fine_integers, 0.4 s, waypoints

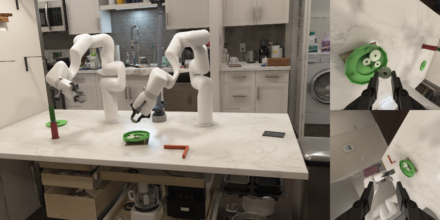R 472 -311 272, 33 87 -35, -43 -19 -88, 48. L 454 11 151, -2 -58 -81, 3 -81 58, 27. Camera 2055 645 603, -93 -27 -24, -27 96 -5
47226,-31142,27175,-18136,6676,-143,4771,45445,1148,15127,25188,311,-429,2676

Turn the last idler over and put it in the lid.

43330,-39829,27777,-18804,10644,1861,4915,42409,24,11516,28350,-4037,346,1708
